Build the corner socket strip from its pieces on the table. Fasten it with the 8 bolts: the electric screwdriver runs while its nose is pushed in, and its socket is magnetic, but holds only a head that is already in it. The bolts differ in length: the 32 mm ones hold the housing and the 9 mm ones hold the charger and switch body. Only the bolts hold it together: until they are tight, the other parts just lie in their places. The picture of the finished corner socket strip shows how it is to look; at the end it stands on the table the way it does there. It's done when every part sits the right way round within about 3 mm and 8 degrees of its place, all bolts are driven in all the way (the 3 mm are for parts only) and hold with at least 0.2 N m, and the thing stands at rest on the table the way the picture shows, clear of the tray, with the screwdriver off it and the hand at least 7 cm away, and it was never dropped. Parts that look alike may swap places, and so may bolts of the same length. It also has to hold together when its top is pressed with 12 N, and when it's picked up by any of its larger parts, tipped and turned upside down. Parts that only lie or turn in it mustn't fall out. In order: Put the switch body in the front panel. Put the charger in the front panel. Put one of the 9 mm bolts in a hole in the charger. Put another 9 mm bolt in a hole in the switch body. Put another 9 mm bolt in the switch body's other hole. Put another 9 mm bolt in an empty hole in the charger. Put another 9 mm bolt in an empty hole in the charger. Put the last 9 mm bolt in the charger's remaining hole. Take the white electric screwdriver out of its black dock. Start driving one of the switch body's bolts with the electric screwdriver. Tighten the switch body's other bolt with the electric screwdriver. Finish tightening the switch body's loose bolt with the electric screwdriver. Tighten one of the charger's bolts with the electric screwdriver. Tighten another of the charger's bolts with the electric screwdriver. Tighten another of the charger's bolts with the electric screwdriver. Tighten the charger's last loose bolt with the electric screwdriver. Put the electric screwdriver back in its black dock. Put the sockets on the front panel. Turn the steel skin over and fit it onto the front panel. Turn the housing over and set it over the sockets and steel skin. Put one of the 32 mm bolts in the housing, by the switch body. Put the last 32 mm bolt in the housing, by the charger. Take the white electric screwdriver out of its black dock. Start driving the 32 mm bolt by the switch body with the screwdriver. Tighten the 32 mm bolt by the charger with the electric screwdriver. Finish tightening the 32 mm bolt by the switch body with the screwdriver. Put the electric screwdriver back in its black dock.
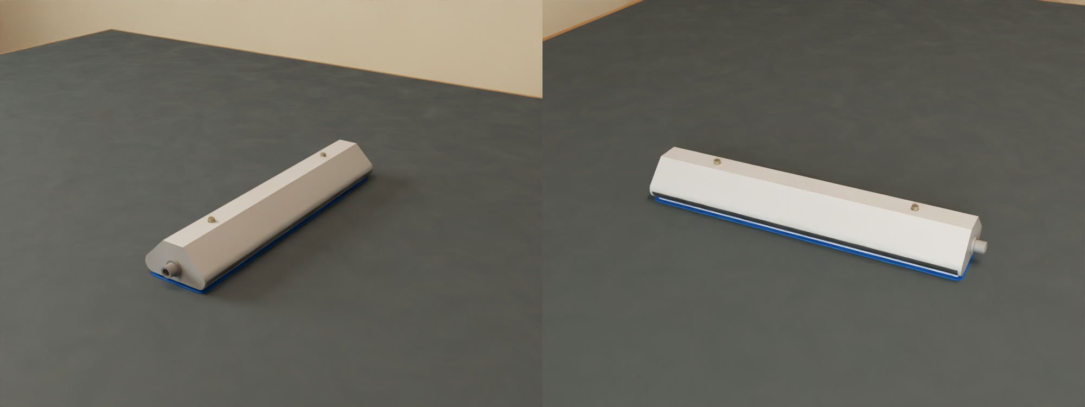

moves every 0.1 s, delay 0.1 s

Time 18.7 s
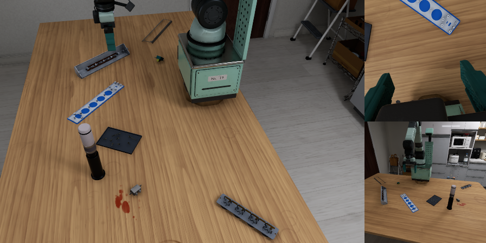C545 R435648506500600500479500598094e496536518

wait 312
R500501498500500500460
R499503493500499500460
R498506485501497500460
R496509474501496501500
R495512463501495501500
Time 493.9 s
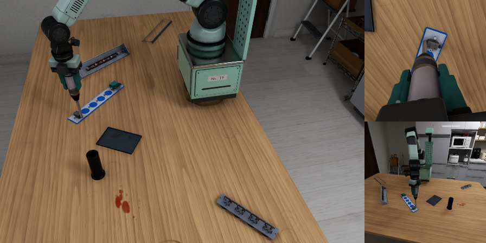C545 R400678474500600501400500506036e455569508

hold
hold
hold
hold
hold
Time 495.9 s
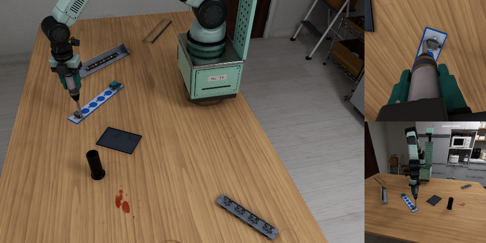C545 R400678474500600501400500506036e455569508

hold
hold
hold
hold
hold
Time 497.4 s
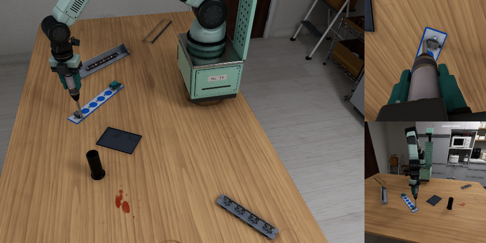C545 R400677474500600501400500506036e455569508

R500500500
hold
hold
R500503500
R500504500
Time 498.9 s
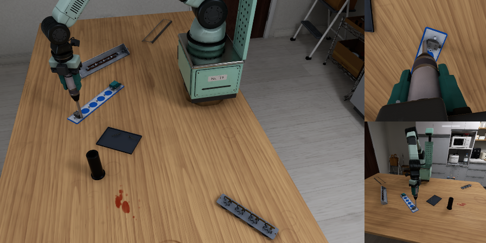C545 R400678474500600501400500506036e455569508

hold
hold
hold
hold
hold
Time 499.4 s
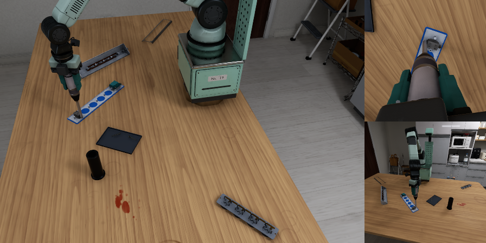C545 R400678474500600501400500506036e455569508

hold
hold
hold
hold
hold
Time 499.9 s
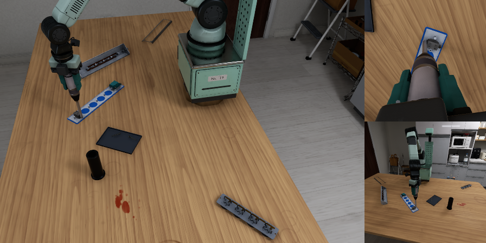C545 R400678474500600501400500506036e455569508

hold
hold
hold
hold
hold
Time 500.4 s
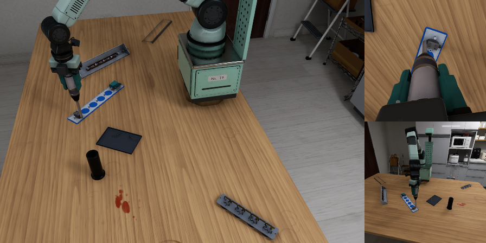C545 R400678474500600501400500506036e455569508

hold
hold
hold
hold
hold
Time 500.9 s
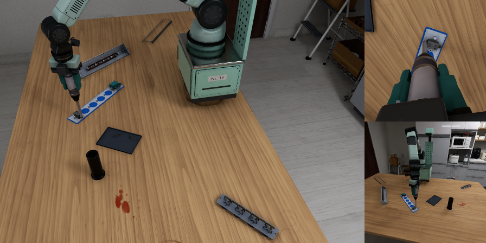C545 R400678474500600501400500506036e455569508

hold
hold
hold
hold
hold
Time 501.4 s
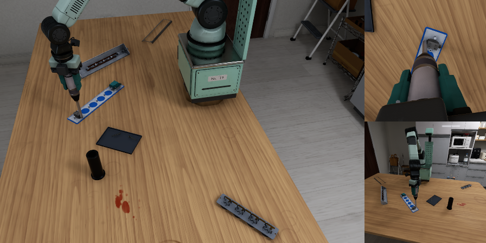C545 R400678474500600501400500506036e455569508

hold
hold
hold
hold
hold
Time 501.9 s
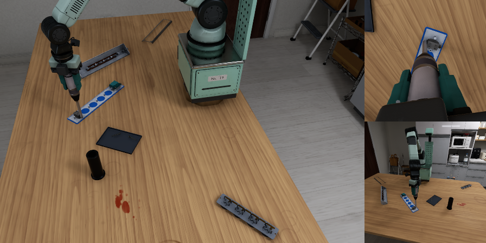C545 R400678474500600501400500506036e455569508

hold
hold
hold
hold
hold
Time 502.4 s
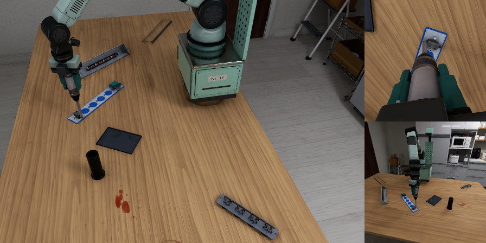C545 R400678474500600501400500506036e455569508

R501502500
R501499499501500501500
R502499494505500502500
R504500488509500503500
R505502484512500505500
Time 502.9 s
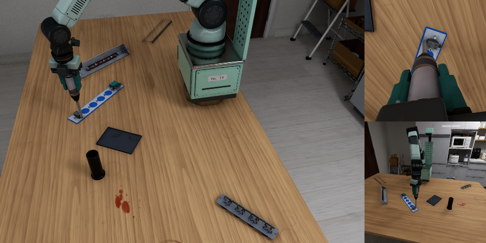C545 R401677472498600506400498506036e456568505

R507504483514500506500
R507505482515499506500
R507506482514499506500
R507506483513500506500
R506506486511500505500
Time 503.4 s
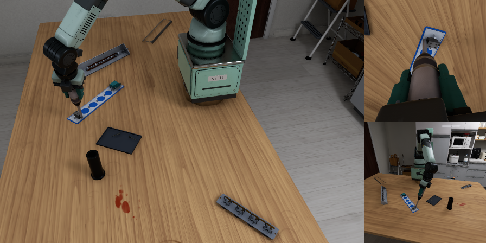C545 R405679463488594532401486503036e462572485

R504504491507500503500
R501501496
R500497499
R500493500500500500500
R500487500
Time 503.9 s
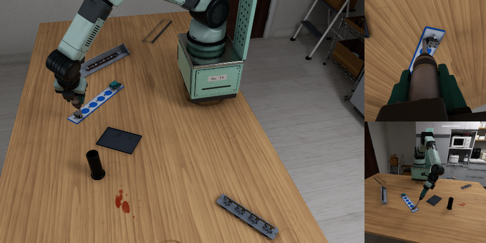C545 R406679460485590540402483502036e464576477

R500482501
R502480510498501500500
R505484525496504500500
R507488537494507499500
R509490544493509499500
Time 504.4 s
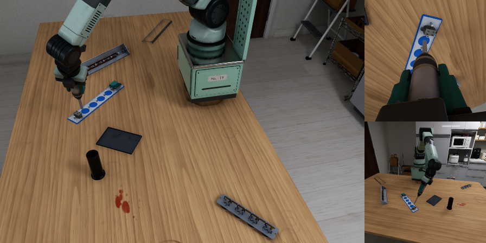C545 R407671467486592537402483506036e467569482

R510491547493510499500
R512491548493510499500
R513491547492510498500
R515492546492510498500
R517495546492510498500
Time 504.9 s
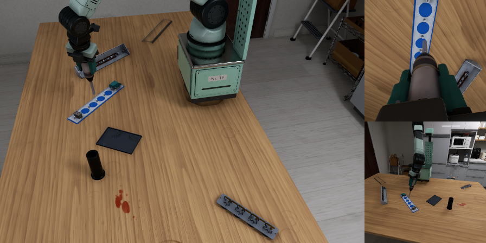C545 R414667492494597525404487527036e470555500

R520498545492510499500
R521500544492510499500
R522501545491511498500
R522502541492510498500
R522501539493509499500
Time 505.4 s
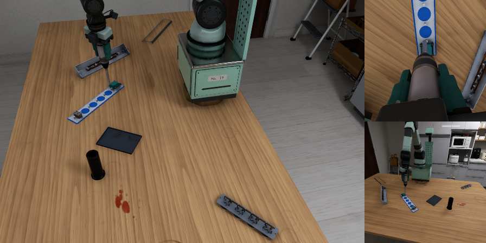C545 R425667516500600510411495546036e476547519

R518500532494507499500
R513500523496505499500
R508500513498503499500
R503499505
hold
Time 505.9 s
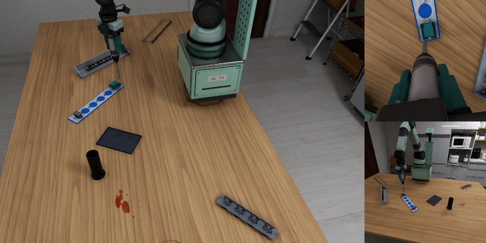C545 R432668528502600502416500554036e480544530

hold
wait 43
R500502499
R500511498
R501517497
R501512498
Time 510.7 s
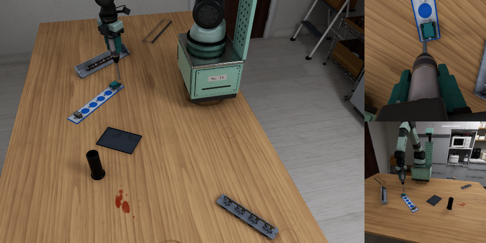C545 R432670528502600502416500554036e478545530

R501504499
hold
R500499500
hold
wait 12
R500501500
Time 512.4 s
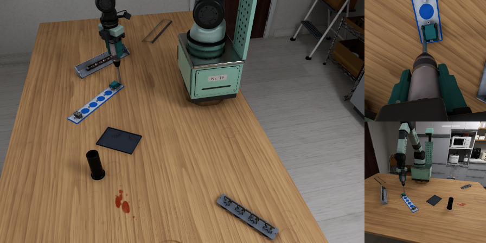C545 R433674527502600502416501554036e476547530

R500502501
R500502502
R499500504499500500500
R499500504500500500500
hold
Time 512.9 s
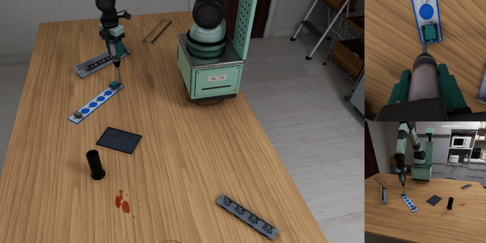C545 R433675528502600500416502554036e475547532

R500500500
hold
R500502501
R499504500
R499505500
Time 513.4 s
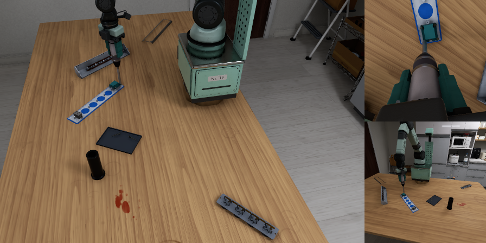C545 R432675529502600500416502554036e475547532

R500504500
R500504501
R500503501
hold
hold
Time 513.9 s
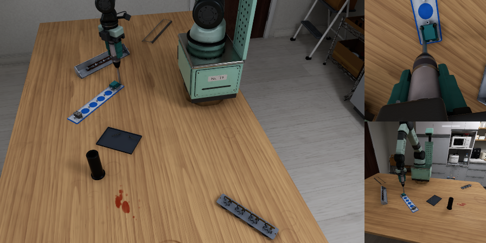C545 R432676529502600500416502554036e474548532

hold
hold
hold
hold
hold
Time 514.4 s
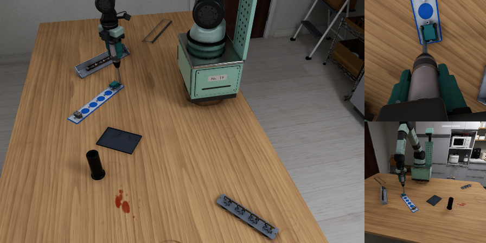C545 R432676529502600500416502554036e474548532

hold
hold
hold
hold
hold
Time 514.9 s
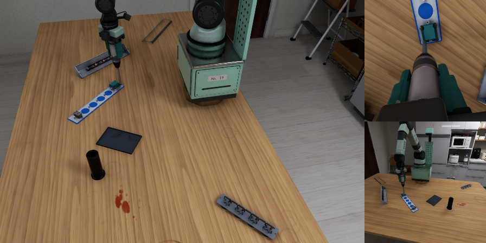C545 R432676529502600500416502554036e474548532

hold
hold
hold
hold
hold
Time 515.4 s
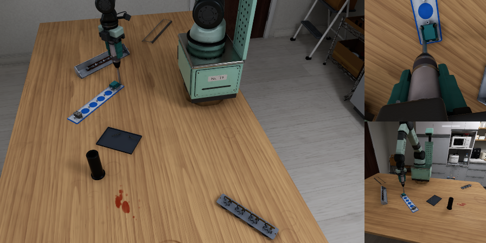C545 R432676529502600500416502554036e474548532

hold
hold
hold
hold
hold
